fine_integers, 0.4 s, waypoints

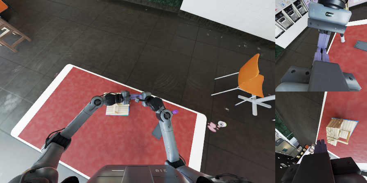R 451 -21 361, 52 42 -74, -82 0 -57, 2. L 443 4 372, 26 -89 -38, -82 0 -57, 6. Base. Head 0 69. Camera 216 0 1050, 36 0 -93, 0 -100 0
45056,-2078,36064,-18188,15890,-1610,182,44283,378,37192,13214,-19539,15067,646,0,0,0,-11,11997

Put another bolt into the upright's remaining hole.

45058,-2088,36066,-18197,15890,-1607,1682,44269,374,37183,13213,-19537,15073,16,7,-4,2,8,11994
